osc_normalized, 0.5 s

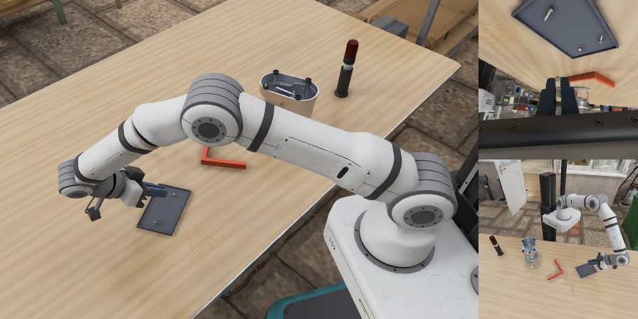R 515 -301 853, -73 -18 -66, 38 -91 -17, 6. Base. Camera 508 372 1679, -19 -65 -74, -96 27 1

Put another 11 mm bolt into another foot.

[-0.508, -0.192, 0.365, 0.125, -0.342, -0.036, 0.87, 0.000, 0.000, 0.000]
